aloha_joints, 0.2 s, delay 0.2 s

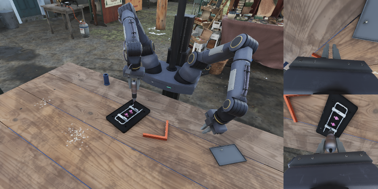R joints -17 37 12 83 -26 72 19, 492 -54 958, 0 0 -100, 33 -94 0, 34. L joints 33 40 13 78 -12 67 -69, 491 371 833, -7 -32 -95, 77 58 -25, 11. Torso joints 454. Base. Camera 1104 316 1474, -69 -36 -63, -48 88 2
[0.579, 0.697, 0.225, 1.355, -0.216, 1.167, -1.197, 0.10, -0.289, 0.651, 0.216, 1.449, -0.462, 1.256, 0.331, 0.31, 0.454, 0.000, 0.000, 0.000]

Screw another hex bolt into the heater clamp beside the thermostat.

[0.632, 0.732, 0.246, 1.257, -0.464, 1.110, -1.701, 0.10, -0.290, 0.650, 0.216, 1.447, -0.462, 1.259, 0.331, 0.00, 0.454, 0.000, 0.000, 0.000]
